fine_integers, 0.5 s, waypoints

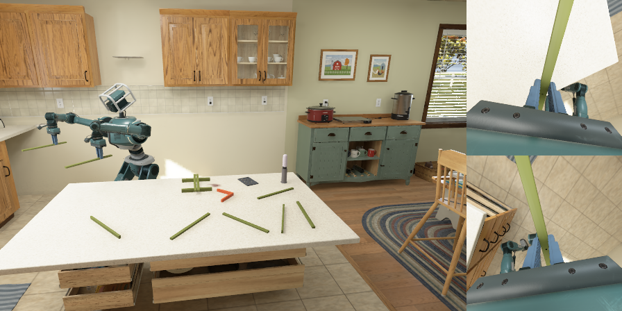R 433 -313 1011, 0 0 -100, 0 -100 0, 17. L 431 309 1007, -1 0 -100, 0 -100 0, 17. Base. Camera 1430 2098 1568, -78 -55 -29, -58 82 0
43290,-31253,101120,31366,4,-35,1666,43138,30927,100725,-31390,-47,163,1666,0,0,0

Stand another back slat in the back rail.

43135,-31125,101293,31343,10,22,9,42987,31075,100766,-31416,-64,98,0,-9096,3951,2030
